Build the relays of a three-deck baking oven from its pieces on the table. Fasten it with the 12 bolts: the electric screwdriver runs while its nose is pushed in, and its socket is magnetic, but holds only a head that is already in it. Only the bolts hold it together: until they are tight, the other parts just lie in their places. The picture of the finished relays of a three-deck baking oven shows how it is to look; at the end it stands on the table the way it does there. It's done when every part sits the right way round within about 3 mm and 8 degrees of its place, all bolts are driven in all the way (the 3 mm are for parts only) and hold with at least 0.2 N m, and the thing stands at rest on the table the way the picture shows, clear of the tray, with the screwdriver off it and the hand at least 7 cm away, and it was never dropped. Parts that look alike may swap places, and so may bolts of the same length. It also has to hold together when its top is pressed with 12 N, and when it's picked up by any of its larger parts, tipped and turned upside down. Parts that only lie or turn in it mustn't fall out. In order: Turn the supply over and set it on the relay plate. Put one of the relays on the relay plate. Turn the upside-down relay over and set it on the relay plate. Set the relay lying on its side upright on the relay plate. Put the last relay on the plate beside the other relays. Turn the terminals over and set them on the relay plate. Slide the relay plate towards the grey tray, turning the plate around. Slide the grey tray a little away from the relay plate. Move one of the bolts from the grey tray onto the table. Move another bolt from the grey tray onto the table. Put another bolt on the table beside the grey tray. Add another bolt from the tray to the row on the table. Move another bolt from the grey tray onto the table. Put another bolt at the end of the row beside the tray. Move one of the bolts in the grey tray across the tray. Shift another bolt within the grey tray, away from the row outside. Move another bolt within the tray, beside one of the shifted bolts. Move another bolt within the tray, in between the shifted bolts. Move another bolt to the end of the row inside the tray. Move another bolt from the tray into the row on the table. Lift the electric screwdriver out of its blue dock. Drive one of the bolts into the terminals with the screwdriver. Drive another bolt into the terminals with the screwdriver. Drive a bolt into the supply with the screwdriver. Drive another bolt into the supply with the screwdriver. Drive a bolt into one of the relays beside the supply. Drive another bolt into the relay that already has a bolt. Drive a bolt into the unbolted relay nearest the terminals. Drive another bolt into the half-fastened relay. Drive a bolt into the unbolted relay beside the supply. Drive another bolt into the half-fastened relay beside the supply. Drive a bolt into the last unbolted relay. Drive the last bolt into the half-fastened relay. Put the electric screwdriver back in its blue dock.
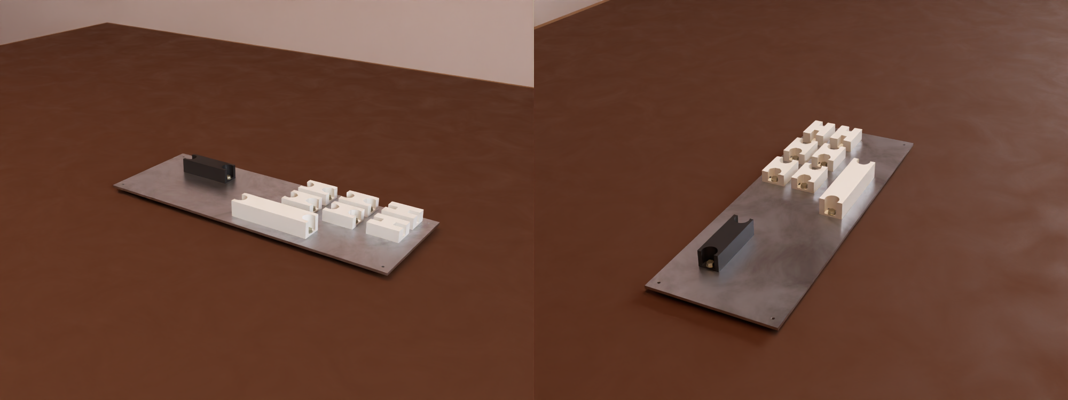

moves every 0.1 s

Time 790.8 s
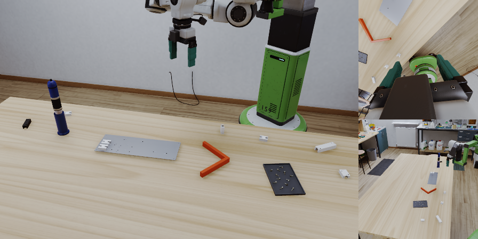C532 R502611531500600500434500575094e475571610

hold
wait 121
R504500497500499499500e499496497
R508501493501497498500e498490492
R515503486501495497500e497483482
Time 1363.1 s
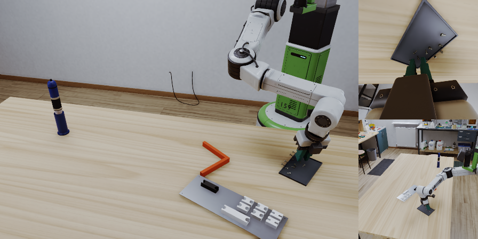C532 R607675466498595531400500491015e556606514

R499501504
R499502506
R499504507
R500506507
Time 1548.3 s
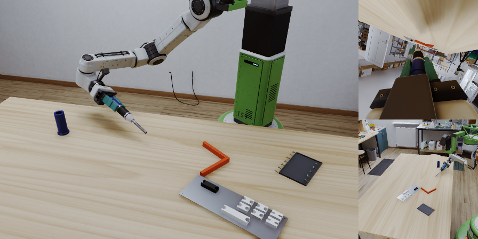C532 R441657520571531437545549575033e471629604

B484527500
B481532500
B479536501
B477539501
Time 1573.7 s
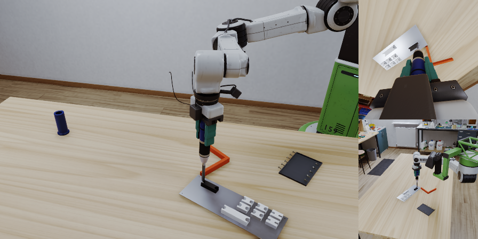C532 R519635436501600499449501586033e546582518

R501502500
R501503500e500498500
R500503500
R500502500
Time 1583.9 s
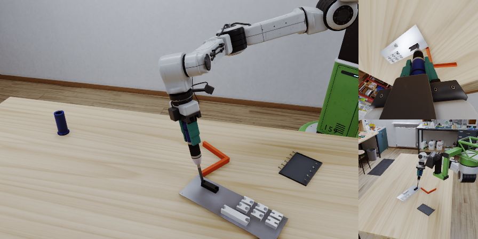C532 R509641443525595481453529583033e546588523

R488507510493501490500
R488507509494500491500
R490506507495500493500
R493503506497500495500
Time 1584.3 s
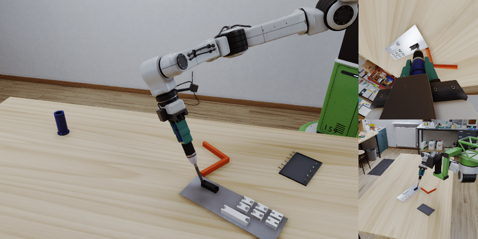C532 R504643447538588472458543580033e547589521

R495498505498500497500
R497492505498500498500
R502487507498500497500
R509487512497501495500e497501522
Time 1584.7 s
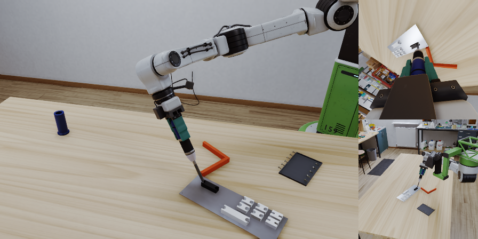C532 R503641449541586469460548579033e547588521

R518490518496502493500
R524494523494503491500
R531500527492503488500
R536507530491503486500e516532548
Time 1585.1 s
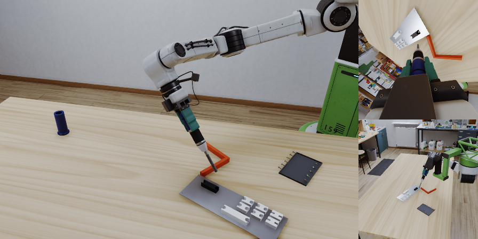C532 R513639458550577461470558576033e549596538

R540511531491503486500
R542512531491503486500
R542515529491503485500e532538538
R540519528491503485500
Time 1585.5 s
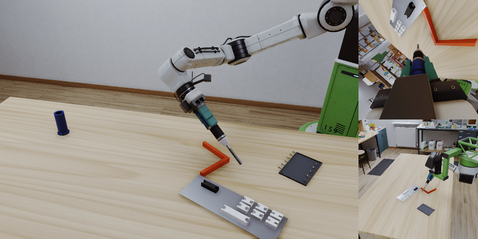C532 R530645471561561449486572568033e560611557

R540522527492503486500
R540524525492502486500e539536523
R537526522492502487500
R533528520493502488500
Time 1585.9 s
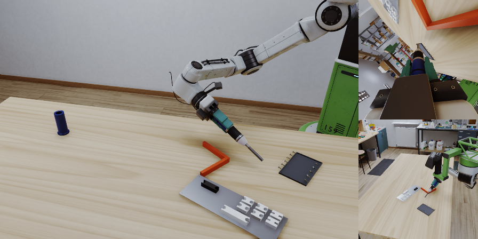C532 R546655481568542440503580560033e576626566

R527526516495501491500
R520523511496500493500
R512518506
R507512503499500498500
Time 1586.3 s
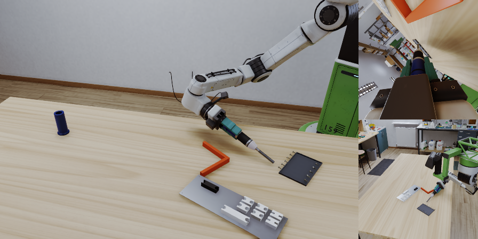C532 R555665486572531438512583555033e586634567

R503506501
R501503500e500499501
R500501500
hold
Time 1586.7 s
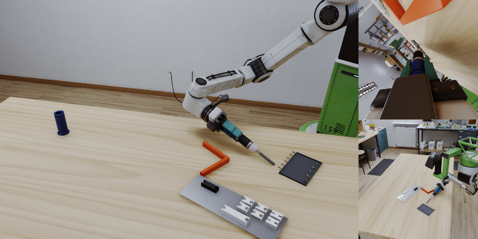C532 R556667486572531437512583555033e586635567

R500499500499500499500
hold
hold
hold
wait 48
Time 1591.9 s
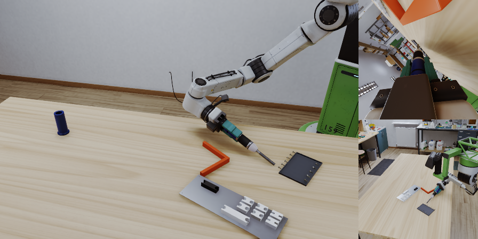C532 R556667486572530437513583555033e586635567

R502499500
R503500499
R504501497
R504500497
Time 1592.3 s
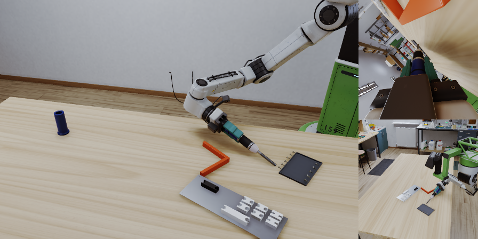C532 R557668486572530437513583555033e587635567

R504500497
R503500497
R503500497
R503500498
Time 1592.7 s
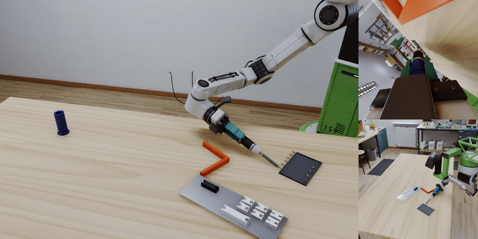C532 R558668484572530437513583554033e588636567

R503499498
R503499498
hold
R502499499
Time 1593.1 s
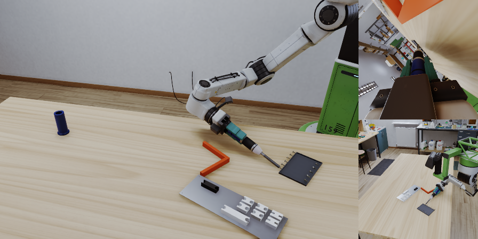C532 R559668484572530437513583554033e588637567

R502499499
R502500499
R501500499
hold
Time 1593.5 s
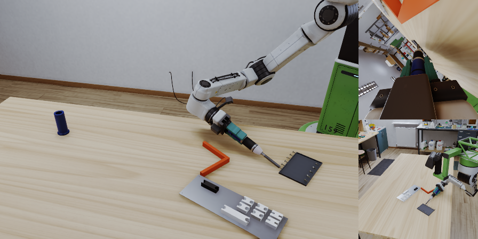C532 R559668483572530437513583554033e589637567

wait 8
R500499500
R499497501
R497495502
R494493500
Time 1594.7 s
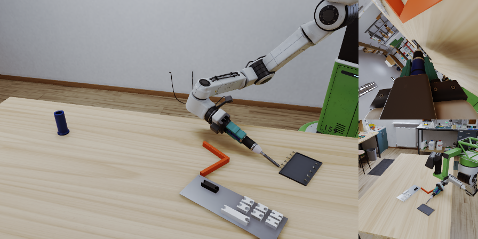C532 R559667484572531437512583555033e588636567

R492492496
R493494495
R495496495
R497498497
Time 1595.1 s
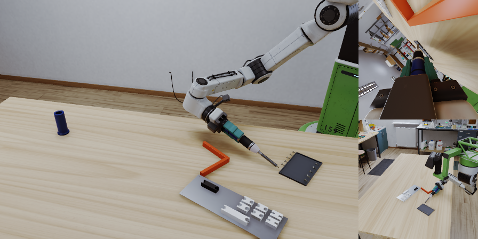C532 R556665482572530437513583555033e585635566

hold
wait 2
R500498500
hold
hold
